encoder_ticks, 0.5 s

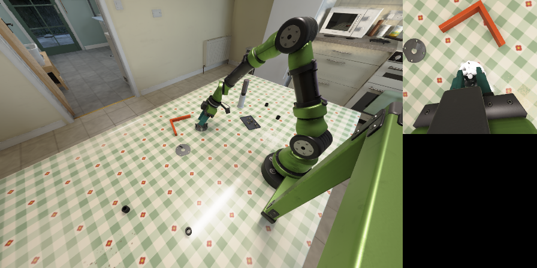R joints 8 30 5 112 38 32 -101, 457 50 50, 31 36 -88, 76 -65 0, 30. Camera 38 445 547, 50 -47 -73, -69 -73 0
2142,2390,2106,3326,2476,2418,893,30

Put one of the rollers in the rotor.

2122,2320,2051,3321,2386,2509,977,42
